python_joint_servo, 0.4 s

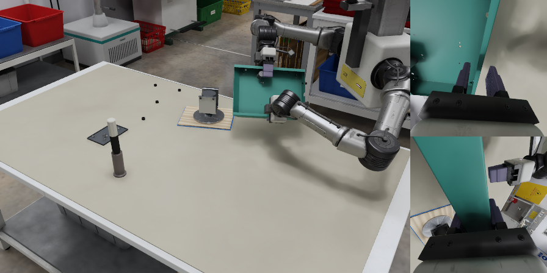R joints 96 30 -81 110 -83 60 -96, 484 22 247, 15 63 -77, 0 77 63, 38. L joints 67 54 -61 109 113 -65 38, 495 164 154, -1 -77 -64, 15 63 -76, 34. Torso joints 179. Base. Camera 970 1444 899, -14 -83 -53, -99 17 -1
right.servo_j([1.683, 0.529, -1.409, 1.915, -1.456, 1.042, -1.669])
right.gripper.move(0.038)
left.servo_j([1.162, 0.940, -1.061, 1.896, 1.977, -1.140, 0.659])
left.gripper.move(0.034)
torso.move(0.179)
base.move(0.000, 0.000, 0.000)

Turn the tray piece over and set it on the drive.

right.servo_j([1.719, 0.516, -1.433, 1.913, -1.462, 1.097, -1.628])
right.gripper.move(0.028)
left.servo_j([1.173, 0.959, -1.042, 1.886, 2.006, -1.170, 0.644])
